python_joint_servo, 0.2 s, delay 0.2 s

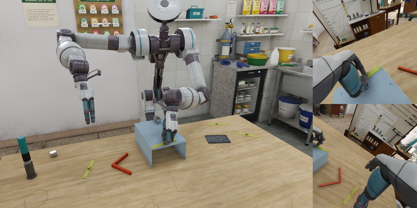R joints 38 99 -36 108 82 -39 20, 582 -605 309, 0 0 -100, 100 0 0, 119, tips 21 -13 152, 30 130 154, 6 130 155. L joints 57 -1 -51 85 14 -79 57, 718 -247 144, -8 -25 -96, -100 6 6, 0, tips 25 -47 133, 27 -71 137, 9 -56 78. Torso joints 530. Base. Camera 1628 -609 752, -88 31 -37, 33 94 -1
right.servo_j([0.655, 1.731, -0.623, 1.885, 1.426, -0.684, 0.351])
right.gripper.move(0.119)
right.move_thumb(0.021, -0.013, 0.152)
right.move_index(0.030, 0.130, 0.154)
right.move_middle(0.006, 0.130, 0.155)
left.servo_j([0.988, -0.009, -0.899, 1.477, 0.251, -1.381, 0.987])
left.gripper.move(0.000)
left.move_thumb(0.025, -0.047, 0.133)
left.move_index(0.027, -0.071, 0.137)
left.move_middle(0.009, -0.056, 0.078)
torso.move(0.530)
base.move(0.000, 0.000, 0.000)

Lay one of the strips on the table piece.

right.servo_j([0.655, 1.732, -0.624, 1.885, 1.428, -0.683, 0.349])
left.servo_j([0.992, -0.011, -0.897, 1.469, 0.256, -1.377, 0.980])
left.move_thumb(0.024, -0.055, 0.128)
left.move_index(0.028, -0.064, 0.134)
left.move_middle(0.009, -0.055, 0.079)
